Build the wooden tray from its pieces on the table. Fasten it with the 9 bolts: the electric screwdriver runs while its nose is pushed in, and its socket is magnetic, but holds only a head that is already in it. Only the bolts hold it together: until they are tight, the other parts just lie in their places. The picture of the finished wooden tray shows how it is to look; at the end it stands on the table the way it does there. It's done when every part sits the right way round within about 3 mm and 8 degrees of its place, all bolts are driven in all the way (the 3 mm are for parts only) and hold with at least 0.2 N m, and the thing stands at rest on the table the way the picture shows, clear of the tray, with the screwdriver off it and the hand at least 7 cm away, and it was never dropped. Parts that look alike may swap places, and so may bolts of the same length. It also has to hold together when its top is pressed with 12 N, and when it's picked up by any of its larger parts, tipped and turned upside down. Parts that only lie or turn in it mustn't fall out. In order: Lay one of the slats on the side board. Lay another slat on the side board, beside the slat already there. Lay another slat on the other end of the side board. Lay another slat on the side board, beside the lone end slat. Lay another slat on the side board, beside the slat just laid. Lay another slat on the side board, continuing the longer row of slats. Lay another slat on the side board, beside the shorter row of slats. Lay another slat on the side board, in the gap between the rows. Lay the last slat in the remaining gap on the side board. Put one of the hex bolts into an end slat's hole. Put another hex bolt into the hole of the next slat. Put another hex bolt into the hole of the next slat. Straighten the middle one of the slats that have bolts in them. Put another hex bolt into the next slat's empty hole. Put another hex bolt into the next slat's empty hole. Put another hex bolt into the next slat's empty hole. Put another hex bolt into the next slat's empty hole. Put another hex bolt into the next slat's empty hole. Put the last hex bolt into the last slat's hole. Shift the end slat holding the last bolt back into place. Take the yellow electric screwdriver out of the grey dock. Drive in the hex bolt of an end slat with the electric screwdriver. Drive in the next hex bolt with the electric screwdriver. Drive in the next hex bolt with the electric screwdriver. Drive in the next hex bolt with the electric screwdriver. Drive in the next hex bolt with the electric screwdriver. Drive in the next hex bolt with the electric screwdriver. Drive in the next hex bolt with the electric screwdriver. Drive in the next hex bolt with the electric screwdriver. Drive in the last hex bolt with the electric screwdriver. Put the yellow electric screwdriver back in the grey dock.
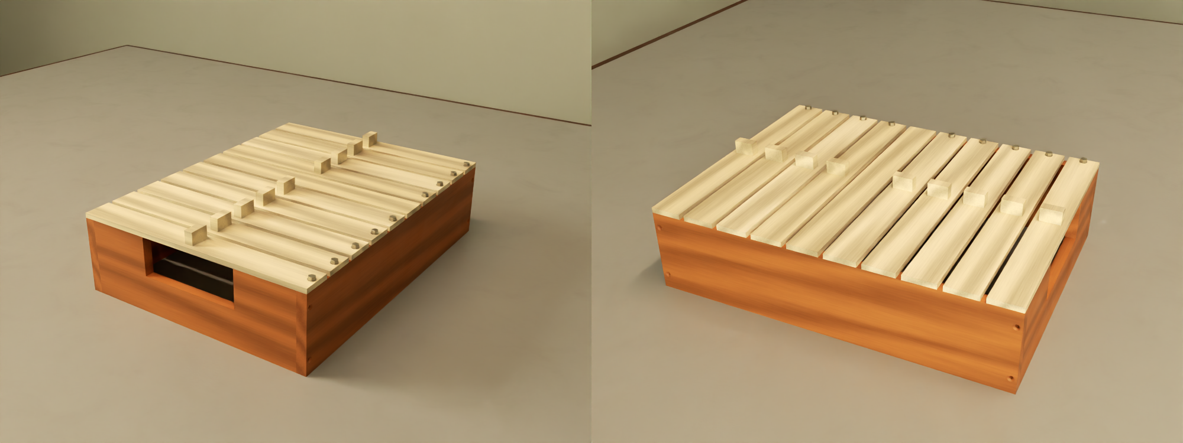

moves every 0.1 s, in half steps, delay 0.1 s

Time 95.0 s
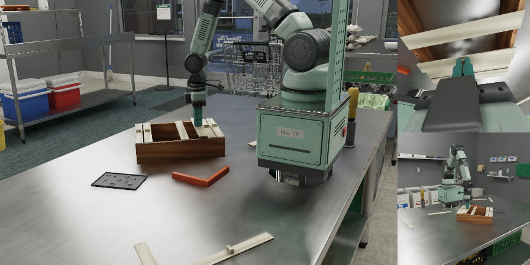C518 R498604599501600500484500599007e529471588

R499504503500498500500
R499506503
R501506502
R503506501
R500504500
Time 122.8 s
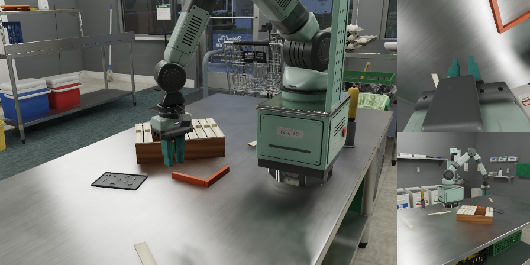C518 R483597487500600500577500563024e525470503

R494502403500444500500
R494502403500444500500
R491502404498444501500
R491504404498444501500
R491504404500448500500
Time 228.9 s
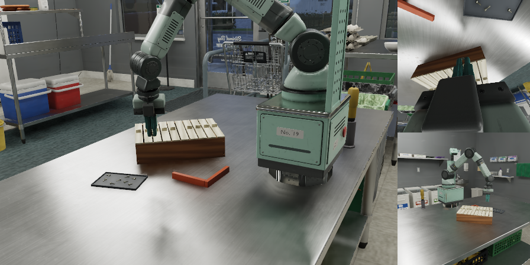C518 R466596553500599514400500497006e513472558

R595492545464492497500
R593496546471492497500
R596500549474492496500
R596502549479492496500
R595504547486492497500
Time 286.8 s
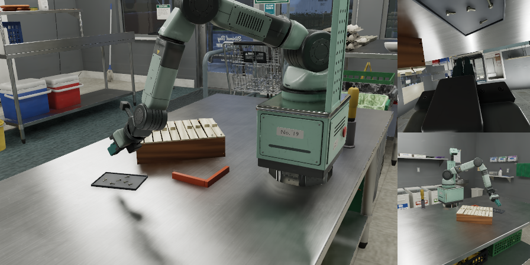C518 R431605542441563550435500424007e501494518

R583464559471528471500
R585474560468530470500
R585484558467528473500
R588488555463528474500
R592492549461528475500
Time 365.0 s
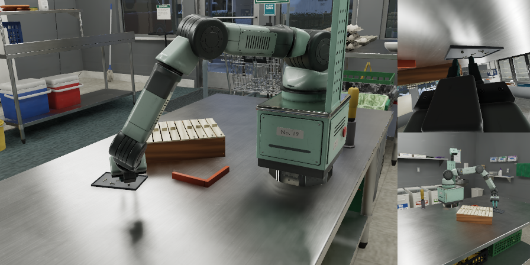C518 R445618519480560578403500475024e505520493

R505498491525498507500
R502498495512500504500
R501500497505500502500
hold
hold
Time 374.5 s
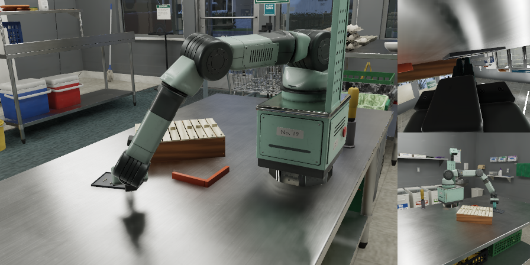C518 R445619520477550583404500473006e506528490

R508424525475502493500
R512424540468504490500
R520434552463504489500
R527442565459504489500
R535458570456504488500
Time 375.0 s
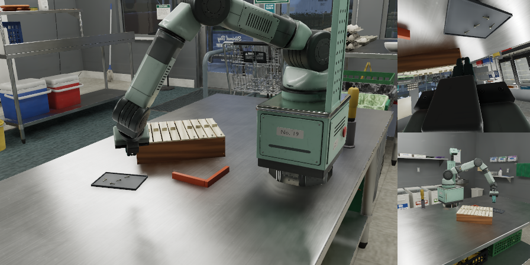C518 R448601530483572567403500475006e506497503

R540470575454504489500
R545478577452506489500
R546488574454504489500
R547494571454504489500
R552496567454504489500
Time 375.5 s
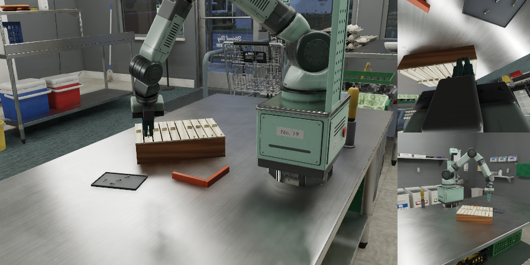C518 R461595551494596528402500479006e512472543

R554496567455504491500
R560498571458504492500
R561506568462504492500
R551522555469502493500
R538538539476502495500
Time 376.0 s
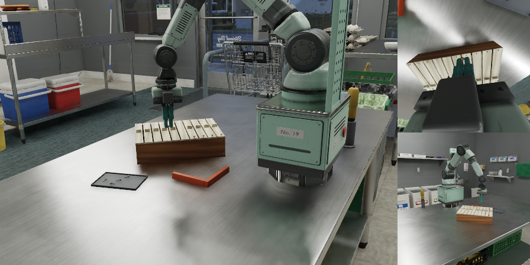C518 R475595566501600496402500482006e521470573

R521544519485502495500
R508540508
R501524502
R500508500
hold
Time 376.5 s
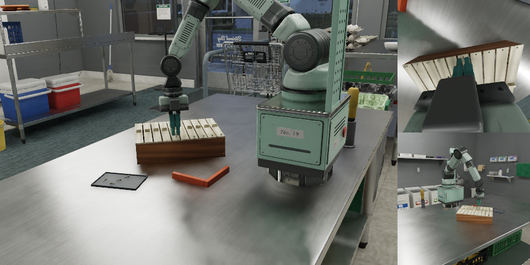C518 R479604570503599486401501483006e522478586

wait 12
R500502500
R498504501
R499504503
R501504502
hold
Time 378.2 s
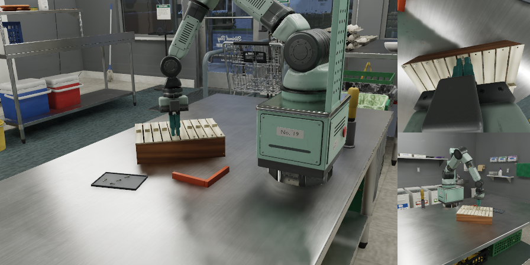C518 R478604570503599487401501483006e522478586

R500502500
R500502500
R502504499
hold
R500502500
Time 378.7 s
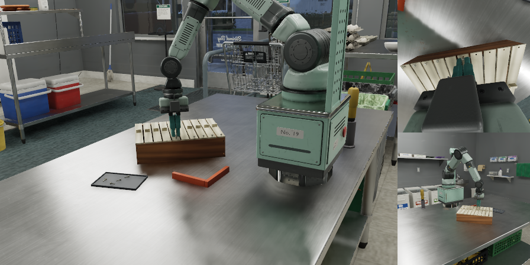C518 R479605570503599487401501483006e521479586

R497502499
R497502497
hold
R500502500
R502502499
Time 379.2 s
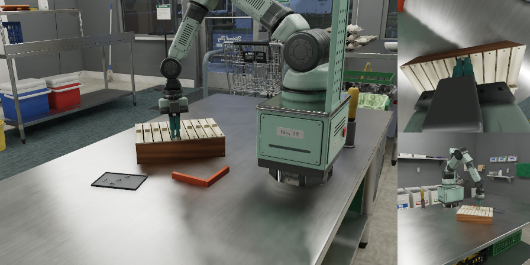C518 R478606570503599487401501483006e521479586

R504504500
R504502498
R499500498
hold
R497502497
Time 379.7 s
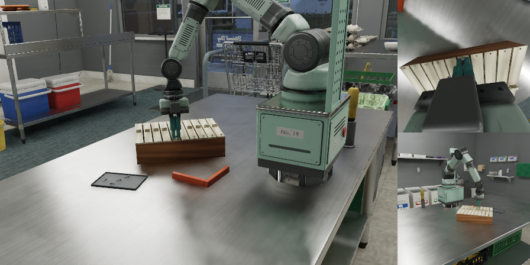C518 R479606570503599487401501483006e521479586

hold
R499502498
hold
R500502500
hold
hold
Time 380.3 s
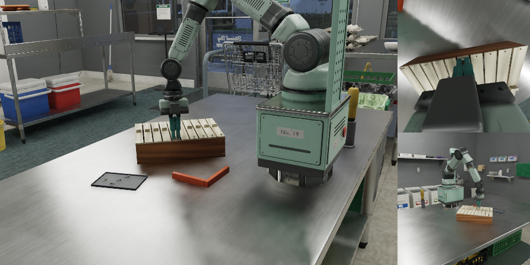C518 R479606570503599487401501483006e520479586

hold
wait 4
Re508508520
hold
hold
R500502500
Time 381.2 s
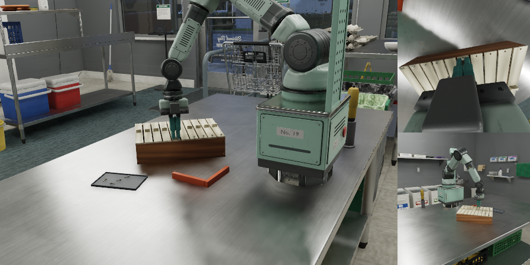C518 R478606570503599487401501483006e521481589

hold
hold
R500500500
hold
hold
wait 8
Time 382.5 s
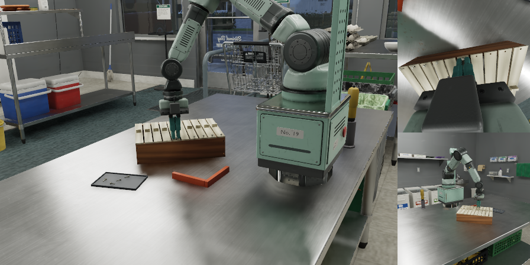C518 R478607570503599487401501483006e521481589

hold
hold
hold
hold
hold
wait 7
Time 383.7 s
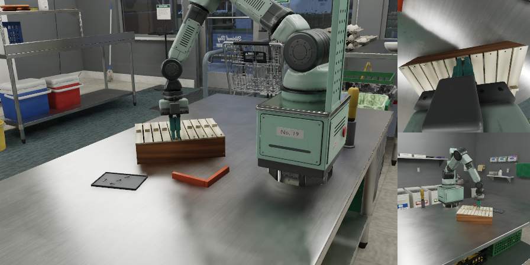C518 R478607570503599487401501483006e521481589

hold
hold
R500500500500500500514
R500500500500500500507
hold
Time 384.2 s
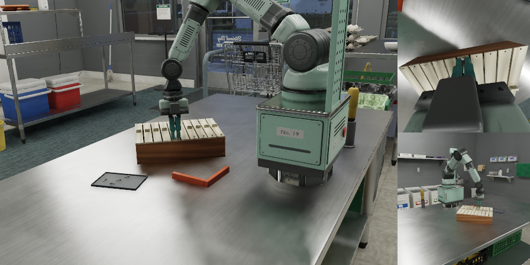C518 R478607570503599487401501483020e521481589

hold
hold
hold
R500498500500500500511
R498478501500506500500
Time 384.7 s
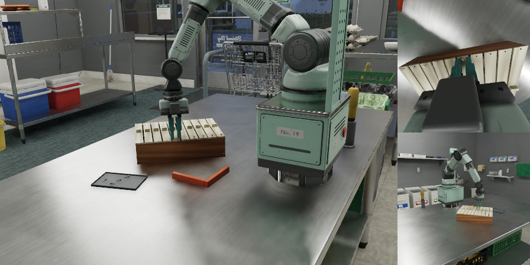C518 R478607570503599487401501483013e521481589

R496456500500514500500
R482446492503534501500
R468448485503552501500
R456464477504562498500
R450482473504566498500
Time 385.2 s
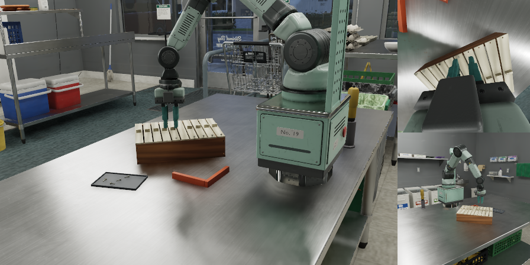C518 R472595567498599489402501518024e523472581

R449494471504568498500
R449496471504570498500
R453498470504570498500
R457498470504568498500
R459500469503570497500
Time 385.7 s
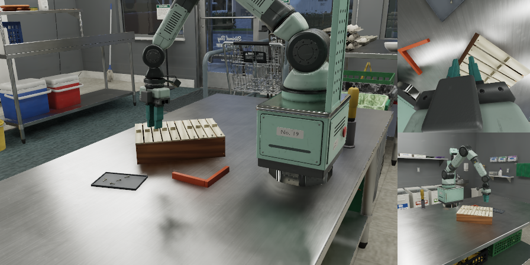C518 R461594561495600494427500568024e517472569

R460500471501570497500
R462500470501568497500
R462500470503568497500
R462502470503570497500
R462502472501570497500
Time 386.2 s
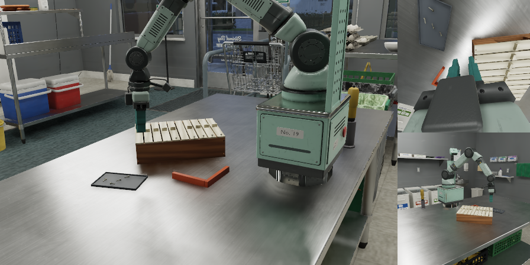C518 R449594552496600500488500599024e509476550

R464500471498570496500
R465500469498570496500
R467502468498570496500
R469504467498568496500
R469508467498568496500
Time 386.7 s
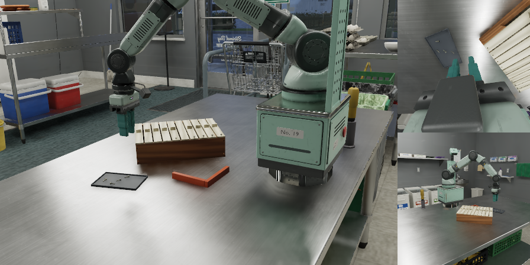C518 R441594545499600501544500590024e504482540

R468510465499570498500
R468512465497570499500
R468512465497570497500
R469518467497570497500
R470524465497568499500
